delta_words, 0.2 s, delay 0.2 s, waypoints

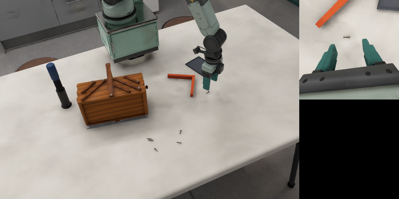R 203 857 948, -1 100 1, 61 0 79, 60. Camera 920, -5 70 71, 100 8 0

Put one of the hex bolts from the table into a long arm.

R left 2 down 2 away 5 tipaway 6 ccw 18 tipleft 12 close 32
